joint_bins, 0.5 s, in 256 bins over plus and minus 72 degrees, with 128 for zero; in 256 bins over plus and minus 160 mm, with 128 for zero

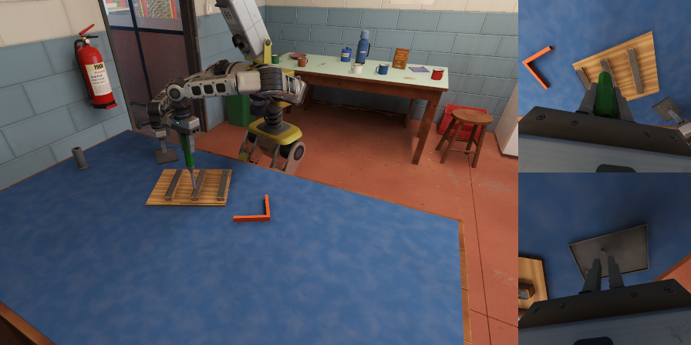R joints 52 56 -61 105 -111 92 66, 423 -271 42, 0 1 -100, -37 -93 -1, 13. L joints 116 23 -114 78 -64 83 58, 510 120 233, 0 1 -100, 17 -99 -1, 28. Torso joints 359. Base. Camera 977 959 734, -59 -60 -55, -71 70 -1

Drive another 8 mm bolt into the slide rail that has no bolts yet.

127 127 127 125 126 125 126 31 128 128 125 129 128 125 128 0 128 128 128 128
